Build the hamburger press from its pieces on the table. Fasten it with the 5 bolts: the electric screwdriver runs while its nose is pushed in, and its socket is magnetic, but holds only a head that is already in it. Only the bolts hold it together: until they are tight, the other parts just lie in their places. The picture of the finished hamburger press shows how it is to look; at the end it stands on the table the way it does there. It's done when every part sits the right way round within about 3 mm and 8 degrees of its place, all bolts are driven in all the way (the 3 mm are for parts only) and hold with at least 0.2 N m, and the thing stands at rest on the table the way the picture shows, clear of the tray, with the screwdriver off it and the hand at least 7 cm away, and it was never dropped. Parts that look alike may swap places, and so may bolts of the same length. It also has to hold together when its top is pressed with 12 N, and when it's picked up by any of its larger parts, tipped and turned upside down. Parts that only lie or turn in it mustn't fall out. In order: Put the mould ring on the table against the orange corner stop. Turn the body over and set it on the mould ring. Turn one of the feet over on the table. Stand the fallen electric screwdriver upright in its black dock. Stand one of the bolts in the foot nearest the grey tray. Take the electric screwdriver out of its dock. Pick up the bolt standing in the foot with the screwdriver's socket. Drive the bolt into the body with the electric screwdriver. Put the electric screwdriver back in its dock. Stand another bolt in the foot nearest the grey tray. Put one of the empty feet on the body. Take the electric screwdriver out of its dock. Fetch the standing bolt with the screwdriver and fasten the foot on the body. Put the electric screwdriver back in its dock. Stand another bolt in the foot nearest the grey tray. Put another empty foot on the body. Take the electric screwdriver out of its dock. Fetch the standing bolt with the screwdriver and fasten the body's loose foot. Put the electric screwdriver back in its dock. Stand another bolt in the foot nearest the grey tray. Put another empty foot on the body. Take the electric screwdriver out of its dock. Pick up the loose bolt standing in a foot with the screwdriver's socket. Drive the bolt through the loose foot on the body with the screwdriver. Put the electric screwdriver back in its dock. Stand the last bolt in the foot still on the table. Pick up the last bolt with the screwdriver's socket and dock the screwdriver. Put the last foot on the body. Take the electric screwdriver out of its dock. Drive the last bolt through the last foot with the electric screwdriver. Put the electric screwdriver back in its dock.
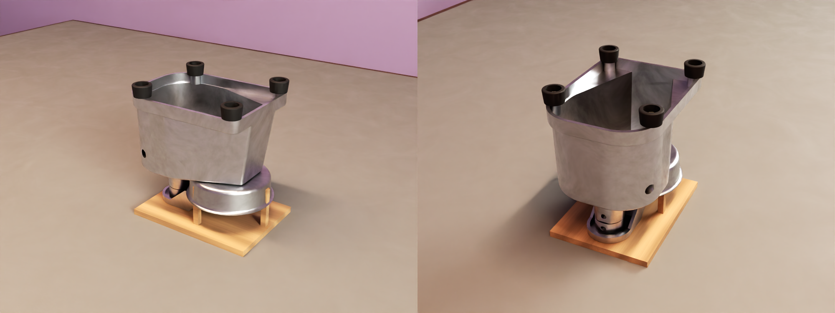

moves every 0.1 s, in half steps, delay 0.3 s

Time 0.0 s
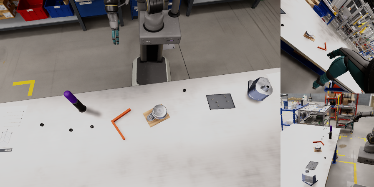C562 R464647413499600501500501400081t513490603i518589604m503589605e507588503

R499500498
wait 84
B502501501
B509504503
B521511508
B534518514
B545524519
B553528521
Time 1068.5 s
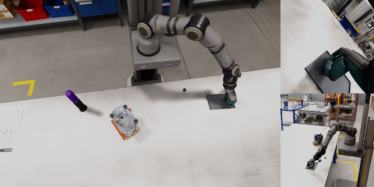C562 R623717345499600501524501403000t515535589i516546590m506537554e558620391

Ri500497499m500500501
Rt500501500i500499500
Rt500502500i500498500m500500501
Ri500497499
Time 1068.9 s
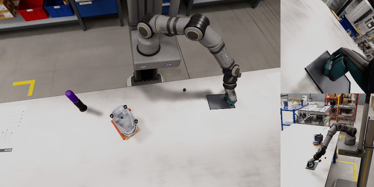C562 R623717345499600501524501403000t515534589i516546590m506537554e558620391

Ri500498500
Ri500498499m500500501
hold
Re523498542
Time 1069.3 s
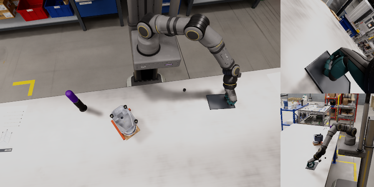C562 R623717345500600501524501403000t515534589i516546591m506537555e558620391

R499498498
R499490498
R499482498
R494476497m500500499
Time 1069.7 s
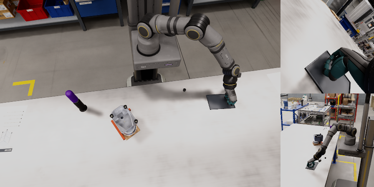C562 R622717345499600501524501403000t515535589i516546590m506537556e558620392

R489472497
R486474496
R486476496
R489484497
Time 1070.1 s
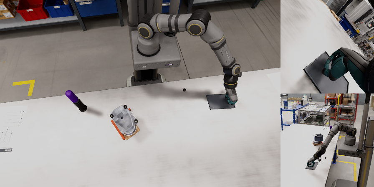C562 R622715345500600501524501403000t515534589i516546591m506537555e560618396

R495490498
hold
hold
hold
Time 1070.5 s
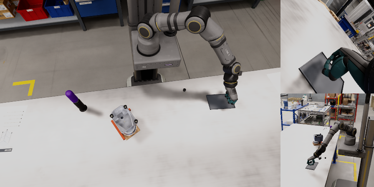C562 R621711344500600501524501403000t515534589i516546591m506537555e558614396

hold
Rm500500501
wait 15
R497498499
R490486503500502500500
R479466507500506500500
R455454518500516500500
R428454527500528500500
R410464535500538500500
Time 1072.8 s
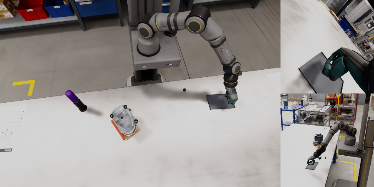C562 R620711344499600501524501403000t515534589i516546591m506537556e558614397

R400474538500544500500
R395482536500548500500
R395490536500548500500
R395494536501548502500
